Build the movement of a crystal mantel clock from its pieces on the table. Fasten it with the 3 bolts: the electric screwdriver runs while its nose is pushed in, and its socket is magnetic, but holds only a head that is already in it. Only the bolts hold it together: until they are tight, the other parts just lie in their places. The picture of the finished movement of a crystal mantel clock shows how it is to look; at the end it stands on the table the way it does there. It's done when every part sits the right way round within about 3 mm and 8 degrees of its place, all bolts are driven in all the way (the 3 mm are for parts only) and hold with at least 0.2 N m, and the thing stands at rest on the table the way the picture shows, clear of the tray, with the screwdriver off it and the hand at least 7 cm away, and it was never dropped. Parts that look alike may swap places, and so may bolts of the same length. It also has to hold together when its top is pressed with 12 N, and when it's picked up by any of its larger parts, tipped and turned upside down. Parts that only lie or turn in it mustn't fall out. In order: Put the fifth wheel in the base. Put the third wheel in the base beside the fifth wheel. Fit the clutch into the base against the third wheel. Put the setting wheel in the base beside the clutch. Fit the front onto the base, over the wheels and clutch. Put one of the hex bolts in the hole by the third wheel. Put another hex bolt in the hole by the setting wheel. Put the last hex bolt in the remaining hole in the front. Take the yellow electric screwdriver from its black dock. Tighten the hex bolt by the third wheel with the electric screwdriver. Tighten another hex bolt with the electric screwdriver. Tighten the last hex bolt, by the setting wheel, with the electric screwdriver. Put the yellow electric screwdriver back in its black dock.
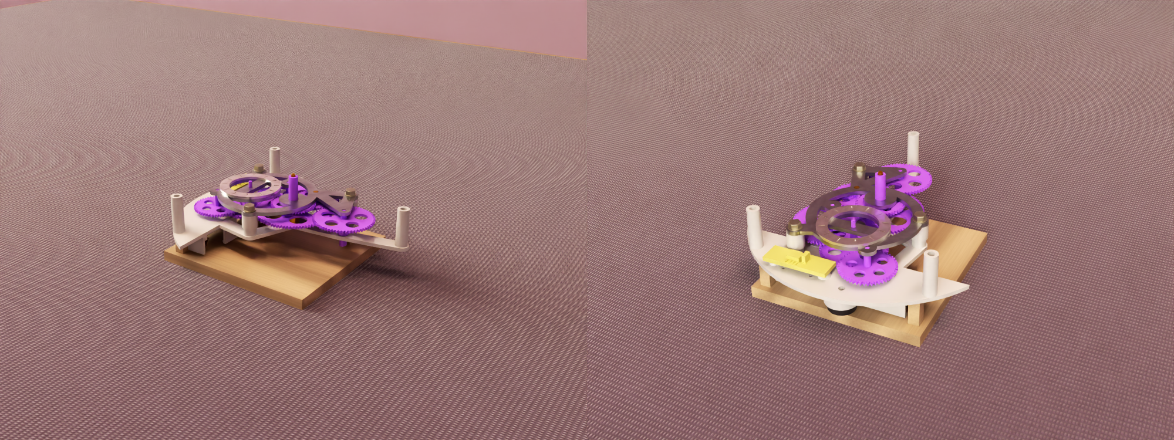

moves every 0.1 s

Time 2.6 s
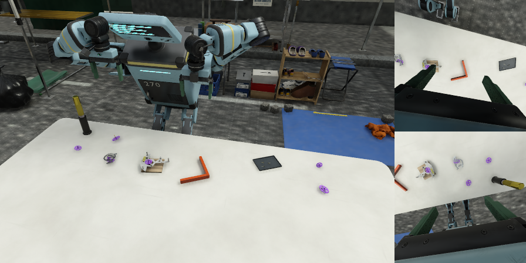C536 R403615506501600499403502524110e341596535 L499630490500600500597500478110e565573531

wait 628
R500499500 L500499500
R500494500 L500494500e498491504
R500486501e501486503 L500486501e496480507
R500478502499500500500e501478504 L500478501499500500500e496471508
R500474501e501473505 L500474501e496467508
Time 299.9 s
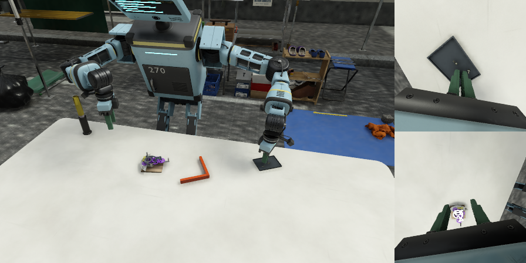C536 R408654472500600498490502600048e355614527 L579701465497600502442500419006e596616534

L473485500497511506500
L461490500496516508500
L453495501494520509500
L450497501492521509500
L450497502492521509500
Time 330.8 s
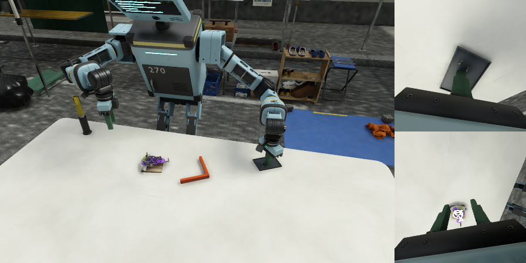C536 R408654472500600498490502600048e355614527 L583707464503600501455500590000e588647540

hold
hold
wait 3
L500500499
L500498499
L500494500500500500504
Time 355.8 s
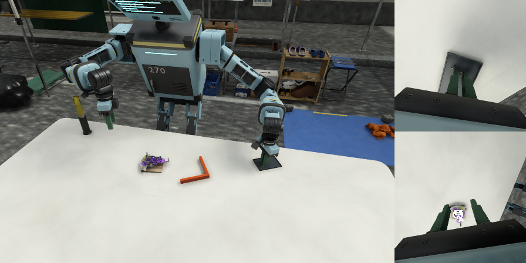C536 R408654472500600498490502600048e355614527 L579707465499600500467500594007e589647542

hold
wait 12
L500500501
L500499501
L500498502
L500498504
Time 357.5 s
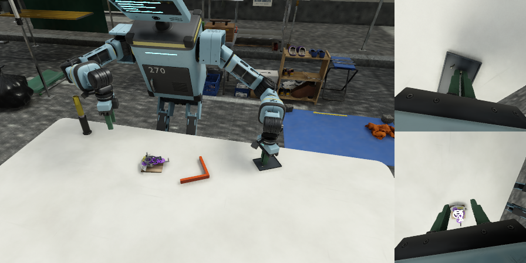C536 R408654472500600498490501600048e355614527 L579706466499600500467500594006e589647542

L500500504
L500501502500500500515
L500501500500500500506
L500501500
hold
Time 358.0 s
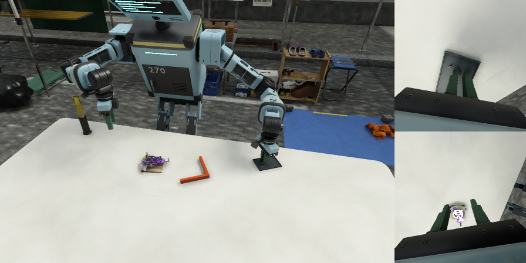C536 R408654472500600498490502600048e355614527 L579707467499600500467500594012e589647543

hold
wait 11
L500497500500500499500
L499494499500500499506
L495491498501500499500
L492488497501500498500e500495493
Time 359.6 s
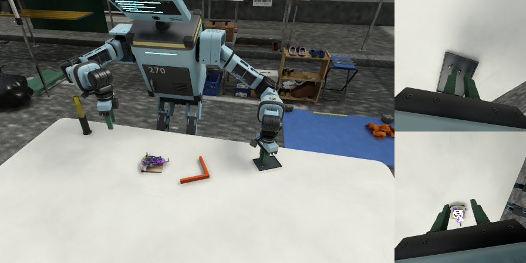C536 R408654472500600498490502600048e355614527 L577704466501600500467500594018e589646543

L492490497
L494494498500500499500
L496498499501500499500
hold
L500500500500500500500
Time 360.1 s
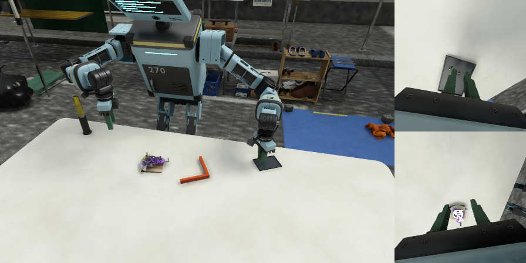C536 R408654472500600499490501600048e355614527 L575701465503600501467500594018e589645540

hold
hold
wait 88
L500502500500499500495
L500505499500497500500
L500509499500496500500
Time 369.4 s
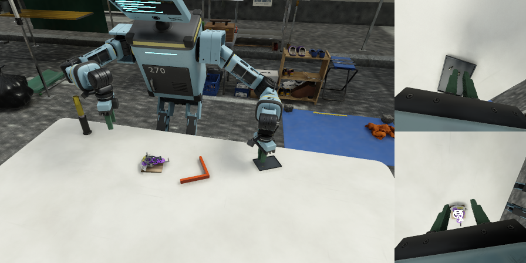C536 R408654472500600498490502600048e355614527 L575702465503600501466500594013e589646540

L500511499500496500500
L500510500500497500500
L500507500
L500505500
hold
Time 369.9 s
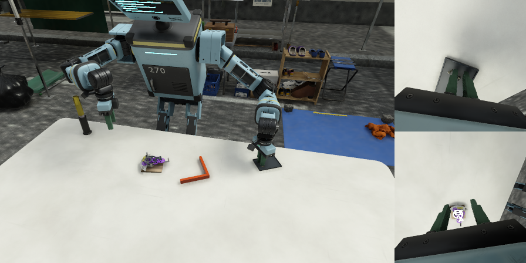C536 R408654472500600498490502600048e355614527 L575707465503600501461500592013e587648540

hold
L500501500500500500487
hold
L500501500
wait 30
L500498500
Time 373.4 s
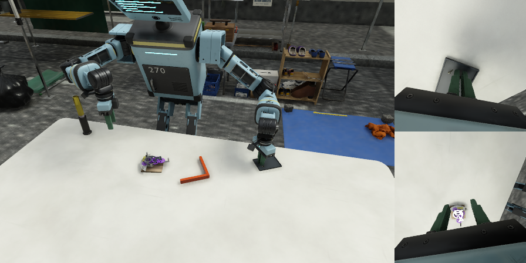C536 R408654472500600498490502600048e355614527 L575707465503600501461500592006e587648540

L500493500
L499485500
L494479500500501502500
L483480501502503505500
L472485502503505508500
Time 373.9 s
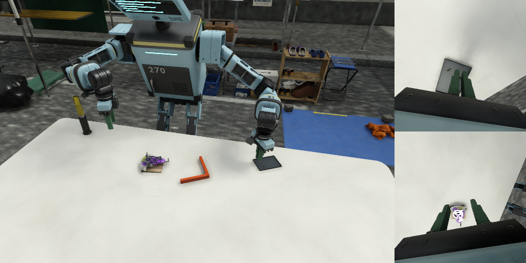C536 R408654472500600498490502600048e355614527 L570698465498600503464497593006e588646540

L461491502503506512500
L454495502503507514500
L451497502503508515500
L450497502503508515500
L450497502503508515500
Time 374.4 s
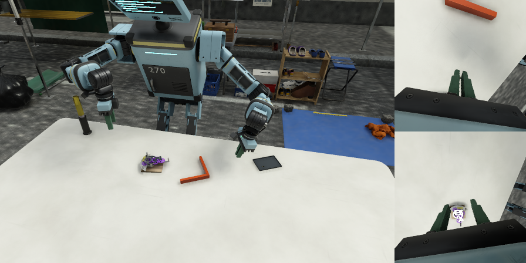C536 R408654472500600498490501600048e355614527 L544695467473596510480484597006e581653535

L450497501502508515500
L450496501501508515500
L450496502501507516500
L450496503501507516500
L451495502500507516500
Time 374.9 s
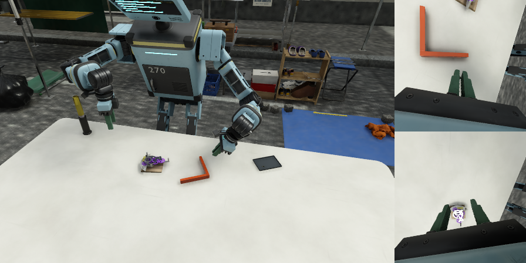C536 R408654472500600498490501600048e355614527 L516693468448583518500479598006e570661530

L451495501499507516500
L450496500499506516500
L449496501499506516500
L449495502499506516500
L449494501498505516500
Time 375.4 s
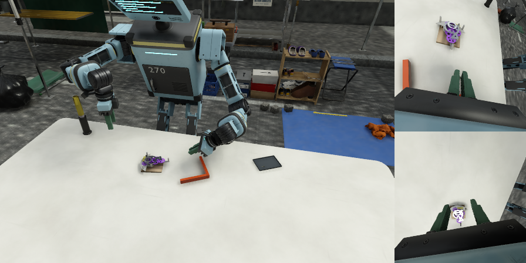C536 R408654472500600498490501600048e355614527 L488690468428565524518483597006e555669527

L449494501498504516500
L450494501498504516500
L452494502498504516500
L454495501497503516500
L457498500497503515500
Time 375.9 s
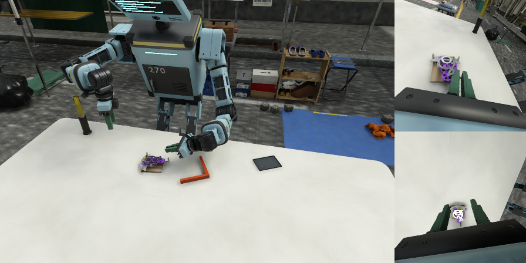C536 R408654472500600498490501600048e355614527 L461687469413541528529495596006e538674525

L467505501498502511500
L480510501499501507500
L492512501
L499510500
L501506500
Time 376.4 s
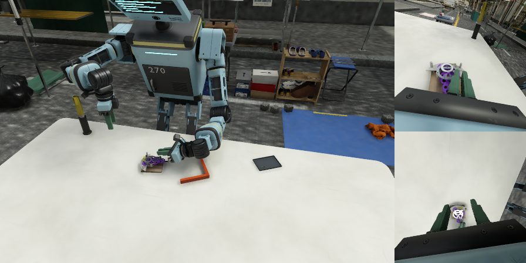C536 R408654472500600498490502600048e355614527 L454691469410534529531499595006e531676526

L500503500
hold
hold
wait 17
L501501500
L502503500500500501500
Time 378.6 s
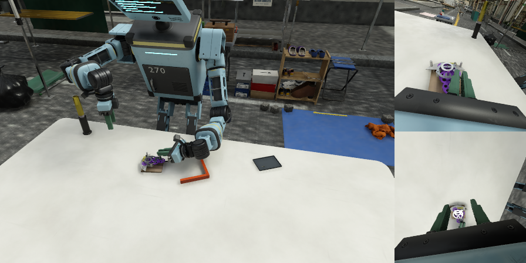C536 R408654472500600498490502600048e355614527 L454692469410534529531499595006e531676526

L501504500
L500504500
L500503500
L500502500
L499502501
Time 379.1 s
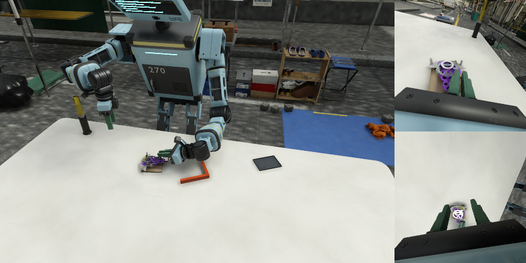C536 R408654472500600498490502600048e355614527 L454694469410533529531499595006e530676526

hold
L499501500
hold
L499500500
L500501500
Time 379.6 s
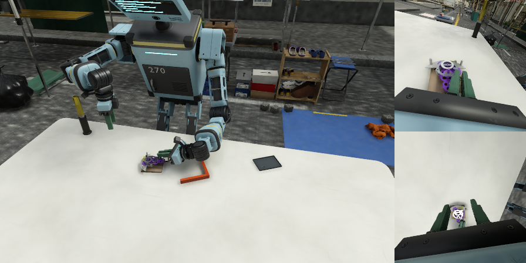C536 R408654472500600498490502600048e355614527 L454694470410533529531499595006e530676526

L500502500
L501502500
hold
hold
hold
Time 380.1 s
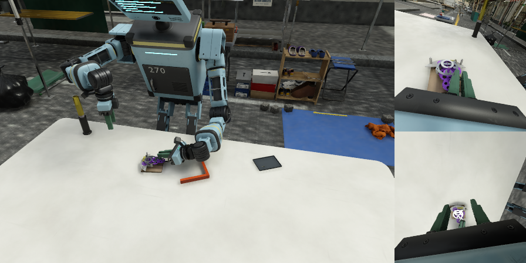C536 R408654472500600498490502600048e355614527 L454695470410533529531499595006e530676526

hold
hold
hold
hold
hold
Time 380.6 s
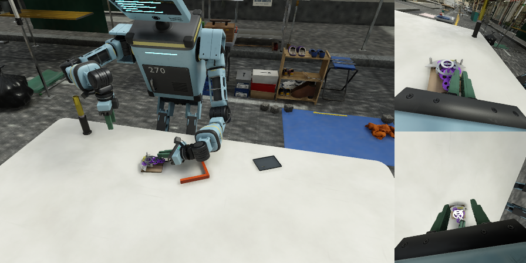C536 R408654472500600498490502600048e355614527 L454695470410533529531499595006e530676526

hold
hold
hold
hold
hold
L500500500500500500514
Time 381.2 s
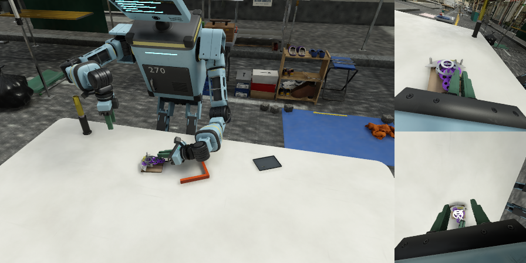C536 R408654472500600498490502600048e355614527 L454695470410533529531499595006e530676526

L500500500500500500505
hold
hold
hold
hold
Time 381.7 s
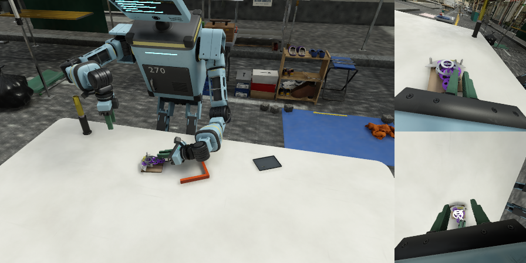C536 R408654472500600498490502600048e355614527 L454695470410533529531499595011e530676526

hold
hold
hold
hold
hold
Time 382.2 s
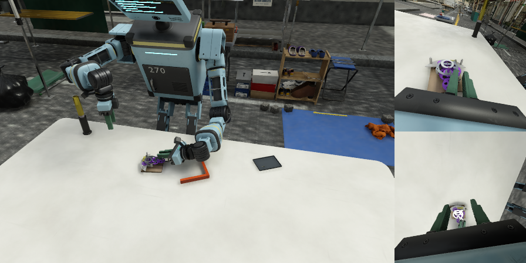C536 R408654472500600498490502600048e355614527 L454695470410533529531499595011e530676526

hold
hold
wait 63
L500497500
L501494500
L504489499498501500500
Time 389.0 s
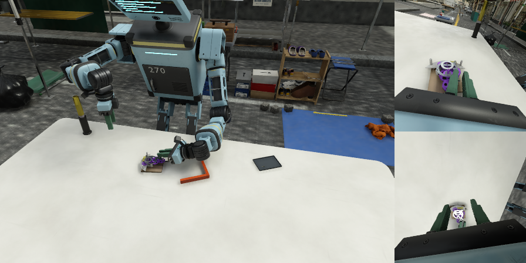C536 R408654472500600498490502600048e355614527 L454693470410533529531499595011e530676526

L507485499496502499507
L515485498490504499500
L523490498483507499500
L530495498478509498500
L534500499475511498500
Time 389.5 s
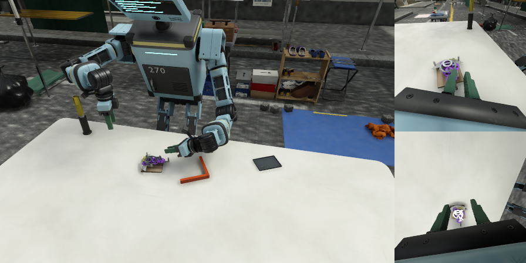C536 R408654472500600498490502600048e355614527 L466687469415544528542526587018e538674525

L535503499474513498500
L535503498475514497500
L536503498476515497500
L536504498476516497500
L535505498477516496500
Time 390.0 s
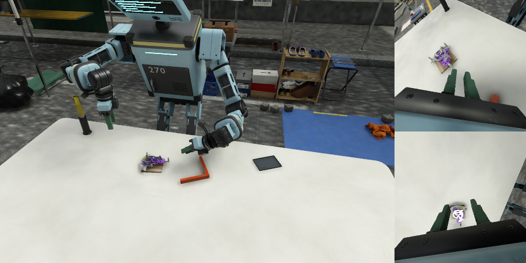C536 R408654472500600498490502600048e355614527 L486690468425561525564557551018e551670525

L534505497477517496500
L535504496478518496500
L535504496479519496500
L535504496479520496500
L535504497480521496500
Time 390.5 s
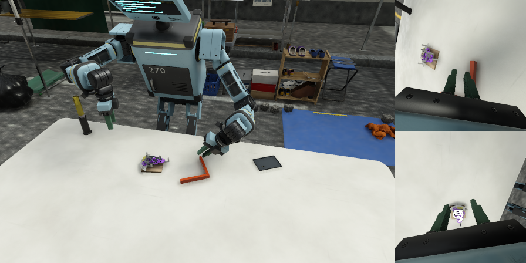C536 R408654472500600498490502600048e355614527 L505692466438576521578563499018e563664526

L535503497481521495500
L535503497482521495500
L536503497483522495500
L537504497483523494500
L537504497484524494500
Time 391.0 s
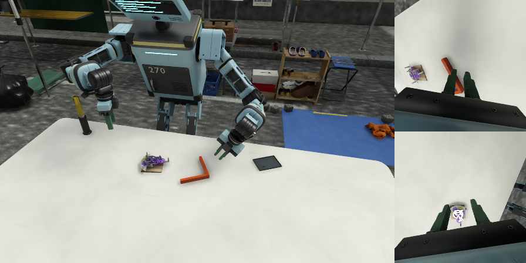C536 R408654472500600498490502600048e355614527 L526694464454588516571547448018e573657528

L536503497485524494500
L537503498486524493500
L537502498487525493500
L536503498488526493500
L537504497489526492500
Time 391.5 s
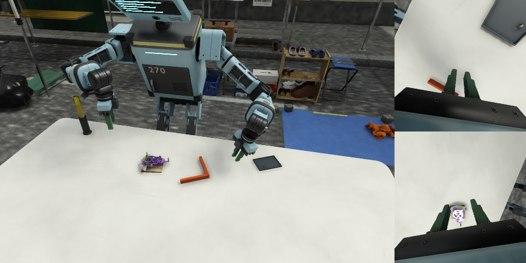C536 R408654472500600498490502600048e355614527 L546696463472596510541521411018e582649531

L537503497490526492500
L536502496491526492500
L536503497492526492500
L537503497493526491500
L536503498494526491500
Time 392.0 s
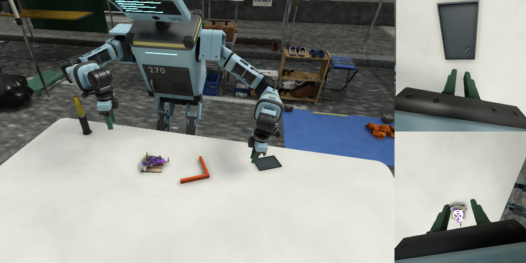C536 R408654472500600498490502600048e355614527 L567698461491600504494504400018e588641533

L533503498495524492500
L525505499497518494500
L515505499498511496500
L506504499499505498500
L502502499
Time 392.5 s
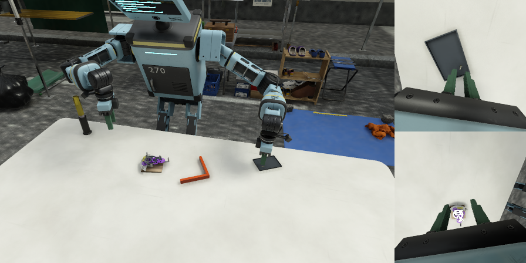C536 R408654472500600498490502600048e355614527 L576700460500600501471501404018e591638535

L500501500
hold
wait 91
L500502500500500500493
L500506500
L500510501
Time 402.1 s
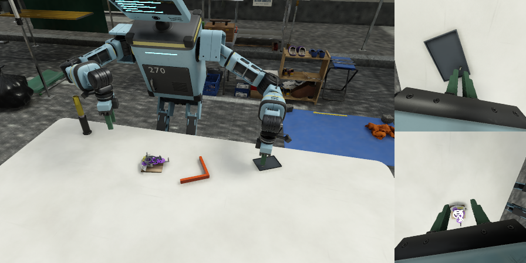C536 R408654472500600498490502600048e355614527 L576701460500600501471501404011e590638535

L500512500
L500513500
L500510500
L501506501
L500503500
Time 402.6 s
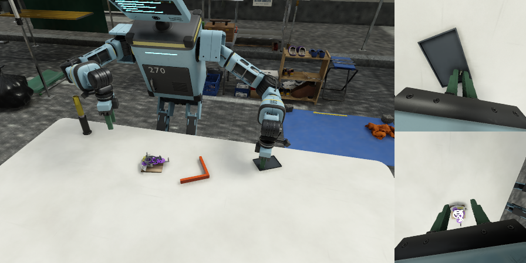C536 R408654472500600498490501600048e355614527 L576707460500600501471501404011e589640535

hold
hold
L500501500499500500489
hold
hold
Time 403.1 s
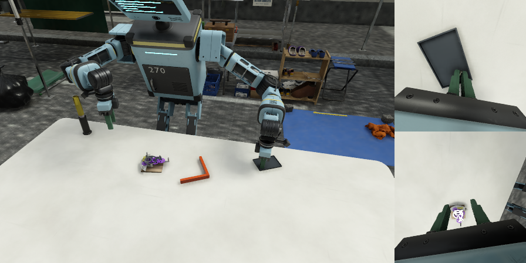C536 R408654472500600498490502600048e355614527 L576707460500600500471500404006e589640536

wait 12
L500500500
L500499500
L500498501
L501497505
L501498509
L500501508
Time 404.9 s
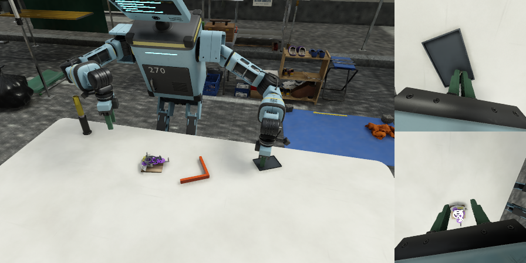C536 R408654472500600498490502600048e355614527 L577706462500600500471500404006e591639537

L501502505
L501502502
L500502501501500500515
L500502500501500500506
L500501500
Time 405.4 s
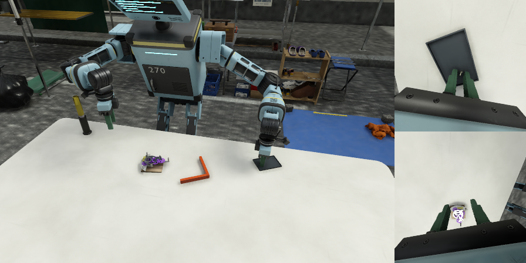C536 R408654472500600498490502600048e355614527 L577707464500600501471501404020e592639538

hold
hold
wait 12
L500499500
L501497500
L503493498500500501506
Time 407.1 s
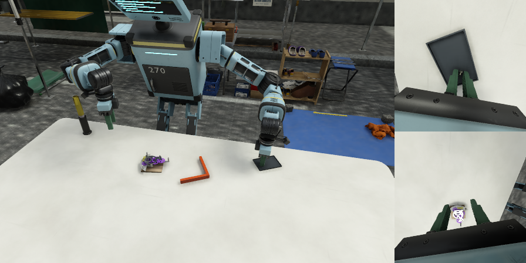C536 R408654472500600498490501600048e355614527 L577706464500600501471501404015e592638538

L507488497500500502500
L509488497500500502500
L507492497501500502500
L504495498
hold
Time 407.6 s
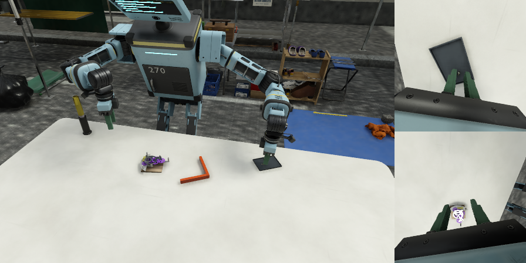C536 R408654472500600498490502600048e355614527 L580701462497600502471501404018e592636538

hold
hold
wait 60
L500501500500500500495
L500504500500501500500
L500507500500502500500
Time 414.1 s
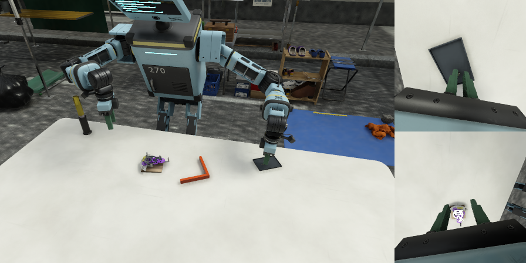C536 R408654472500600498490502600048e355614527 L580703462497600502470501405013e592636538

L500509500500502500500
L500510500500502500500
L499509500500502500500
L500506500
L501503500
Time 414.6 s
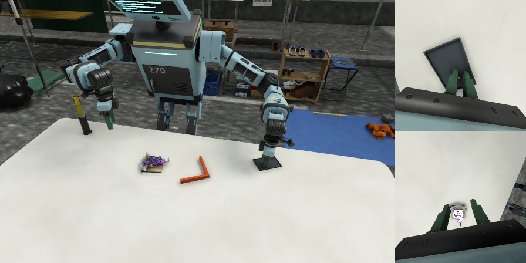C536 R408654472500600498490502600048e355614527 L580707462497600502467501406013e591639537

hold
L500501500500500500487
hold
hold
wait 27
L500499501
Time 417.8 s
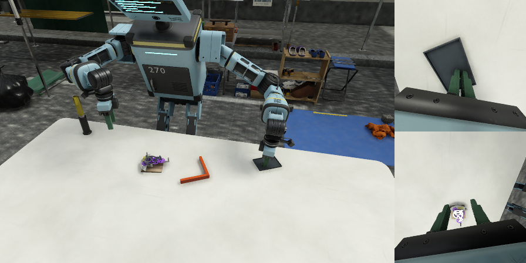C536 R408654472500600498490502600048e355614527 L580707462497600502467500406006e591639537

L500496501
L499490500500499500500
L498483499500498501500
L492480499501495502500
L482483499503488504500
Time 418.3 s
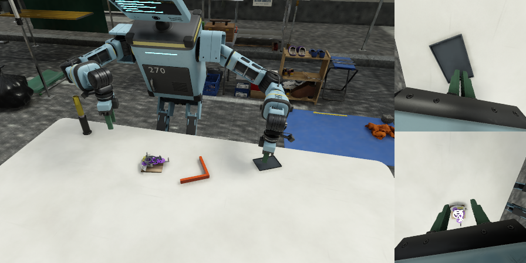C536 R408654472500600498490502600048e355614527 L578699462495600502473501404006e592636537

L472488499504482506500
L464493499505477507500
L459496498507474508500
L458497497508473509500
L459498498509473508500
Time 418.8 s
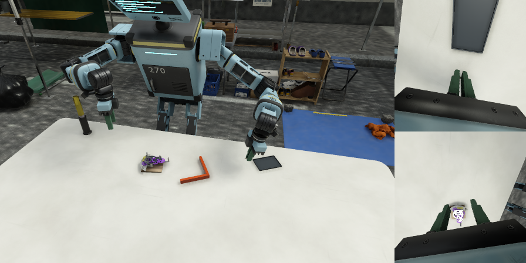C536 R408654472500600498490501600048e355614527 L557696462478597508519513403006e587642533

L459498499510474507500
L459497499511474507500
L459498499512474507500
L459497498512474507500
L459496499513475507500
